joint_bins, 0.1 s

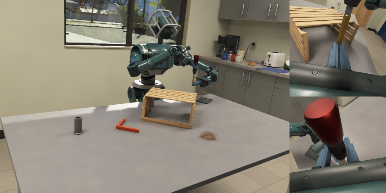R joints 74 37 -56 118 -111 60 21, 476 9 304, 47 74 -48, 84 -54 0, 29. L joints 60 45 -69 99 -40 40 -73, 471 12 181, 4 -98 -18, -100 -4 0, 2. Torso joints 311. Base. Camera 1801 -1319 589, -79 54 -28, 54 84 8

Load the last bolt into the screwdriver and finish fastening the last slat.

129 127 128 130 123 131 134 0 127 130 127 132 126 121 131 0 128 128 128 128
